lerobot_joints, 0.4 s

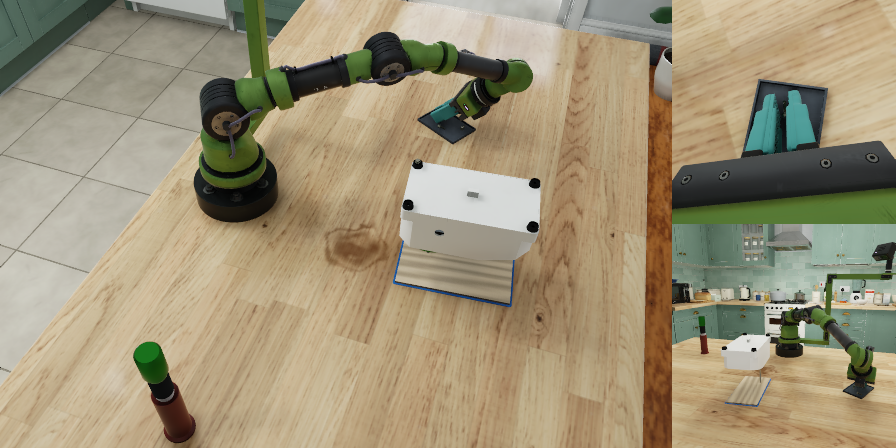R joints -32 73 12 41 -19 118 7, 341 379 21, -67 14 -73, 21 98 -1, 12. Camera 497 -789 904, -22 63 -74, 94 34 0
{"j1.pos": -31.5, "j2.pos": 73.3, "j3.pos": 11.5, "j4.pos": 41.1, "j5.pos": -18.9, "j6.pos": 117.5, "j7.pos": 7.1, "grip.pos": 13}

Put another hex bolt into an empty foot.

{"j1.pos": -31.5, "j2.pos": 73.4, "j3.pos": 11.5, "j4.pos": 41.0, "j5.pos": -18.8, "j6.pos": 117.5, "j7.pos": 7.1, "grip.pos": 6}
